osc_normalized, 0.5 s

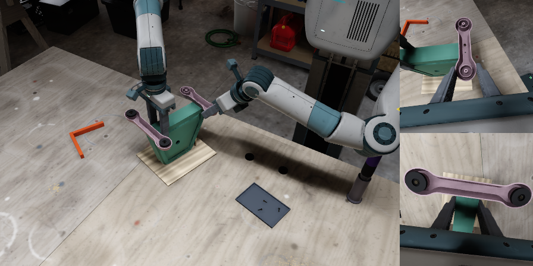R 617 -393 164, -1 0 -100, -29 -96 0, 47. L 475 -282 192, -15 -62 -77, -97 24 0, 46. Base. Camera 1270 158 976, -61 -37 -70, -53 85 0

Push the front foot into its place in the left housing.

[0.000, 0.000, 0.000, 0.000, 0.000, 0.000, 0.43, 0.000, 0.000, 0.000, 0.000, 0.000, 0.000, 0.44, 0.000, 0.000, 0.000]
